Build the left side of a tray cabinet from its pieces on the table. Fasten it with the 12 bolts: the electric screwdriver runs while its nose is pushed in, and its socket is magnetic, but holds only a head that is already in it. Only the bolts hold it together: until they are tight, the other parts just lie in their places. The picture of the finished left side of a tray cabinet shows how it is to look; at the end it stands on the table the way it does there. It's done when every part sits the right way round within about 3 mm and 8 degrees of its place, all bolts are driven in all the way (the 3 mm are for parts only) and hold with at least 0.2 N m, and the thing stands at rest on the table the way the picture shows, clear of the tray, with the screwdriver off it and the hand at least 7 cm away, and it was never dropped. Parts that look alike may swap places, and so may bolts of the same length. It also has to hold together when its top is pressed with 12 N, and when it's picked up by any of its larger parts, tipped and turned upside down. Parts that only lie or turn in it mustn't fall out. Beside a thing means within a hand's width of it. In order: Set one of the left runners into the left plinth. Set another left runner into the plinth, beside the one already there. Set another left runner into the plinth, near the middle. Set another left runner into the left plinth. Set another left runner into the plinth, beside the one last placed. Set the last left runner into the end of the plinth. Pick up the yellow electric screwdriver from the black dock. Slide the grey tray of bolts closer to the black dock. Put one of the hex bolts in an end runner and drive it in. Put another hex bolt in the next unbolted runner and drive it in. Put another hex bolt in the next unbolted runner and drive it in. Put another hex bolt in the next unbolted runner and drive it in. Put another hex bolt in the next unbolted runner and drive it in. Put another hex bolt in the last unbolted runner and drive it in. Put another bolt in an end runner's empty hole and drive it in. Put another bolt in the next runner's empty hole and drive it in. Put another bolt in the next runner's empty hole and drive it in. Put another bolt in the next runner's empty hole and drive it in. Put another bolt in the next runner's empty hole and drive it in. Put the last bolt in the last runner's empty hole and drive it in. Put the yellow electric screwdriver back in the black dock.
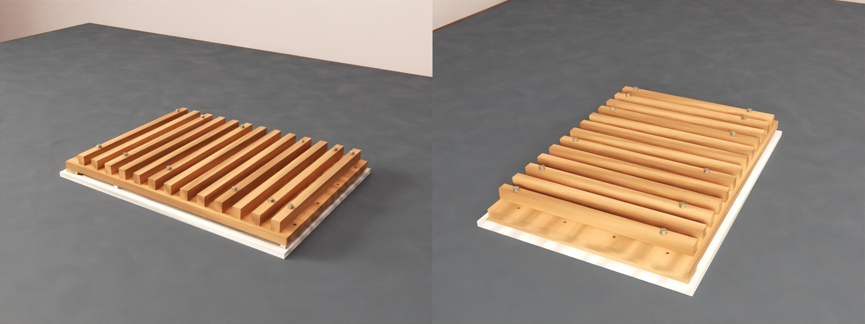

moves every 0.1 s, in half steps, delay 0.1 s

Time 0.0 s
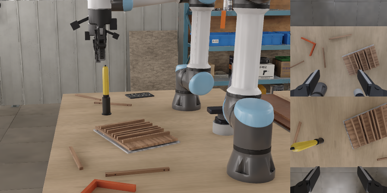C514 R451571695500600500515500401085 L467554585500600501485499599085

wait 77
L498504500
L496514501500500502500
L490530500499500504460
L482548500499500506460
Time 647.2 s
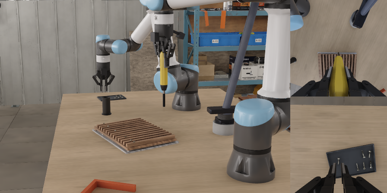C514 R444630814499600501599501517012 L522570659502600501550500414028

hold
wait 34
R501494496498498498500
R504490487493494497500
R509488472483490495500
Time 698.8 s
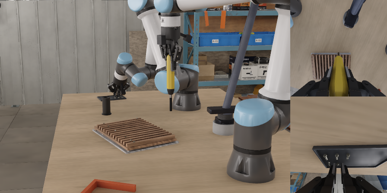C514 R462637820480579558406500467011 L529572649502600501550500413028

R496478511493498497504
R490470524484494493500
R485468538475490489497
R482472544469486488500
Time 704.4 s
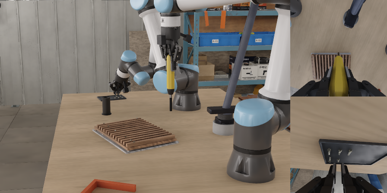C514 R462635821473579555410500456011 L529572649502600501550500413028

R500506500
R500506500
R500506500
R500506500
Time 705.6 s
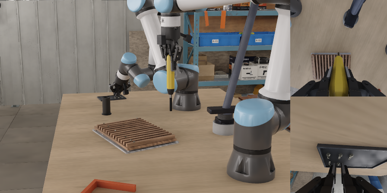C514 R462637821472578556410500456011 L529572649502600501550500413028

hold
hold
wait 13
R500506500500500500494
R500506500500500500494
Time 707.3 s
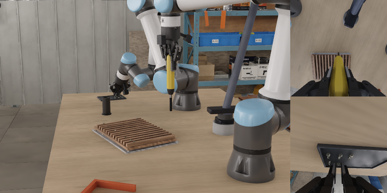C514 R462637821473578556410500456011 L529572649502600501550500413028

R500506500498500500495
R502502500
R502502500500500498500
R500506502
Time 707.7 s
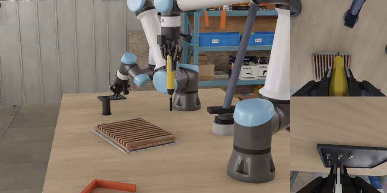C514 R462637820472578556410500456006 L529572649502600501550500413028

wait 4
R500504500
R500496500
R502488498
R502476491499498496500
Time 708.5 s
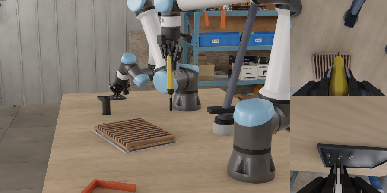C514 R462637821473578556410500456006 L529572649502600501549500413028

R508472476500496490500
R512470455501492484500
R516472434502486477500
R520480415502482469500
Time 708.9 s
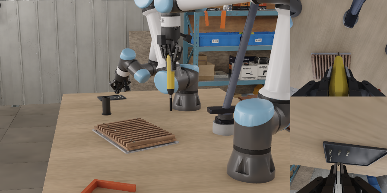C514 R463632815476580555412506453006 L529572649502600501550500413028

R523486400501480463500
R524492393499478462500
R524494395499478462500
R524492395497478462500
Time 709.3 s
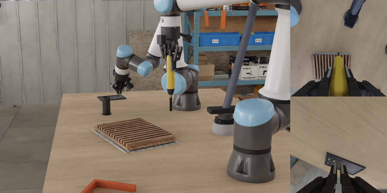C514 R468628794488584554425528440006 L529572649502600501549500413028

R524490395495478462500
R522492396493478463500
R522492394493478463500
R524492391490476461500
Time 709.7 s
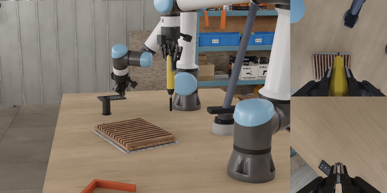C514 R473627771503586552446545429006 L529572649502600501550500413028

R526492393488476462500
R526494395489478463500
R525496397489478463500
R523494398486478462500
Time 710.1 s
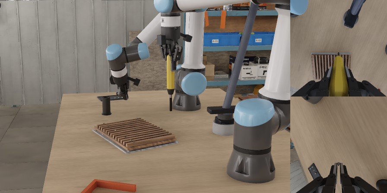C514 R479625748517586549473552419006 L529572649502600501550500413028

R522492394484480462500
R522492394485480464500
R524492393483480465500
R524490395481480463500
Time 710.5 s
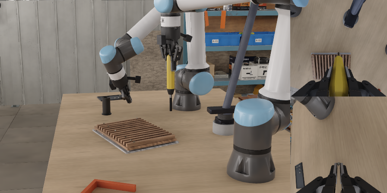C514 R484623725531583546501548412006 L529572649502600501549500413028

R526490395481480463500
R528492395481480463500
R527494397479480465500
R527492397479482465500
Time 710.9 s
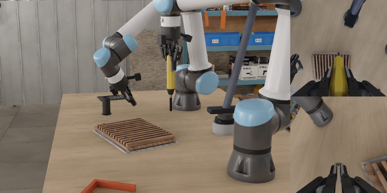C514 R490621703545579542527533409006 L529572649502600501549500413028

R527494399479482465500
R523502410480484469500
R516512426483490475500
R511518443486494480500
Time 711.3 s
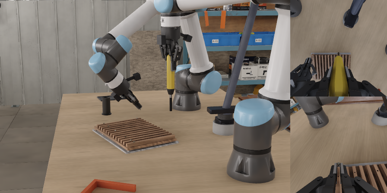C514 R496620682557573539546511412006 L529572649502600501549500413028

R505522462489496488500
R500520480
R498516492497500496500
hold
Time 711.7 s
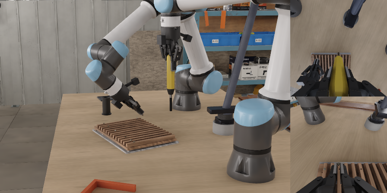C514 R497623673562569537550501413006 L529572649502600501550500413028

hold
hold
hold
hold
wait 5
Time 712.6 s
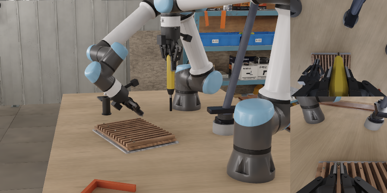C514 R497624673563569536550500413006 L529572649502600501550500413028

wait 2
R500502500
R498506500
R496508499
R496508499
R498510498
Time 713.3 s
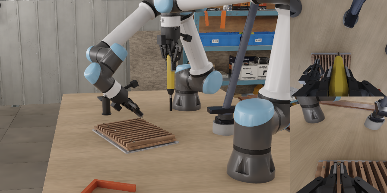C514 R497626673563569536550500413006 L529572649502600501550500413028

R498510498
R500510498
R500506498
hold
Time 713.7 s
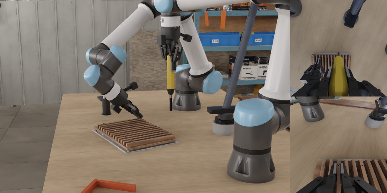C514 R496628672563569536550500413006 L529572649502600501550500413028

hold
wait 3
R502500500502500500500
hold
hold
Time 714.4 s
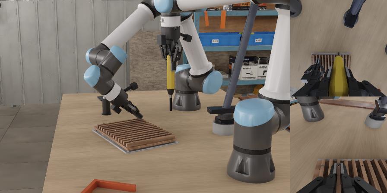C514 R496628672563569537550500413006 L529572649502600501550500413028

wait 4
R500502500
hold
R500502500
R500502498
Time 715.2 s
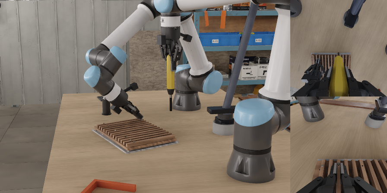C514 R496628672563569537550500413006 L529572649502600501550500413028

R500504500
hold
R500502500
hold
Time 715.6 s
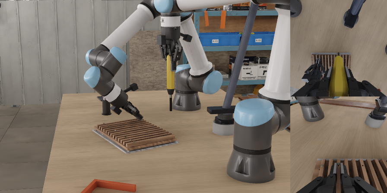C514 R496629672563569537550500413006 L529572649502600501550500413028

R500502500
hold
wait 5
R500502500
hold
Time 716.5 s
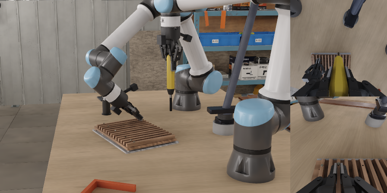C514 R496629672563569537550500413006 L529572649502600501550500413028

hold
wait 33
R500500500500500498506
hold
hold
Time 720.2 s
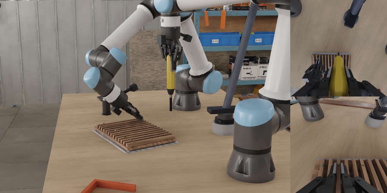C514 R496629672563568536550500413013 L529572649502600501550500413028

hold
hold
hold
hold
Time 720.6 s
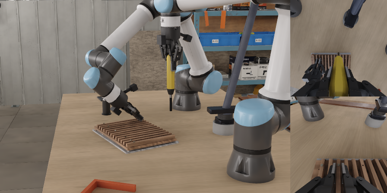C514 R496629672563568536550500413012 L529572649502600501550500413028

L500496502
L499494504
R500494500 L490486510
R500488500 L481474516
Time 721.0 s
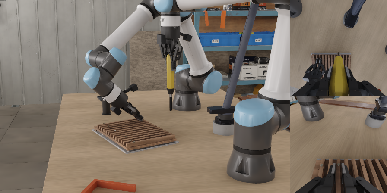C514 R496629672563568536550500413012 L528571650502600501549500413028

R499480504498500500500 L469460527
R498474513496498501500 L459450539
R496474529490494502500 L452456544
R492476551484490503500 L450468548
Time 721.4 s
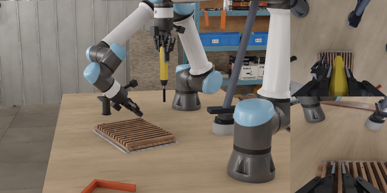C514 R496625674563570536551498414012 L521562657502600501549500413028

R486486574478488502500 L452498548
R482494593472484503500 L456524545502498502500
R480500604469480506500 L457552541
R478504608469478508500 L459572539500500502500
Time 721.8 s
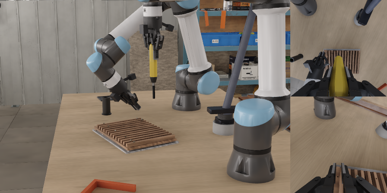C514 R493622692557577528560484422012 L510564667502600501550500413028

R480508606471478508500 L463574532
R478508608471478510500 L467562529
R479506610471476510500 L476544521
R480504608472476512500 L484528513
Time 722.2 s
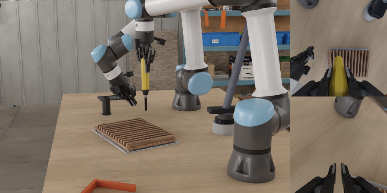C514 R488624716549585517573471438012 L502579674502600501550500413028

R480504604474476511500 L493512505
R478502604474474513500
R478502606474474513500
R479504610474474513500
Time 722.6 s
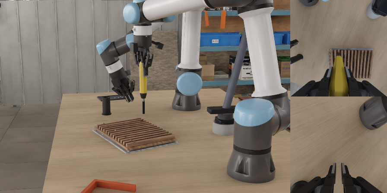C514 R483624739539592506585466459012 L501582675502600501550500413028

R481504610476474515500 L500498500
R479502610479474516500
R478504606479474516500
R478504606479474516500
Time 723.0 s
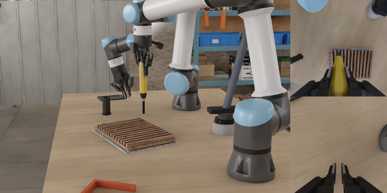C514 R479625763529595494594470482012 L501582675502600501550500413028

R476504609479474516500
R476504607479474518500
R476506609481474520500
R478504608481474520500
